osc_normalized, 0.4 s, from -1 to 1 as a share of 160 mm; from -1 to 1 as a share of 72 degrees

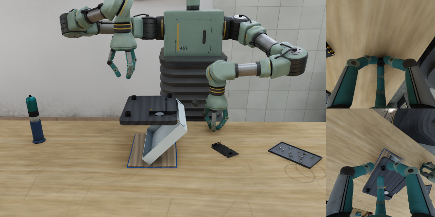R 424 -270 260, -1 0 -100, 0 100 0, 34, tips 0 -25 146, 22 13 147, -22 13 147. L 374 79 16, -1 0 -100, -71 -71 1, 14, tips 0 16 144, 13 -7 144, -12 -7 144. Base. Camera 1416 -90 515, -93 -4 -37, -4 100 -1

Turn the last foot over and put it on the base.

[0.000, 0.000, 0.000, 0.000, 0.000, 0.000, 0.52, 0.000, 0.000, 0.000, 0.000, 0.000, 0.000, 0.000, 0.000, 0.000, -0.001, -0.003, 0.134, 0.000, 0.000, 0.000, 1.00, 0.000, 0.000, 0.000, 0.000, 0.000, 0.000, 0.000, 0.000, 0.000, 0.000, 0.000, 0.000]
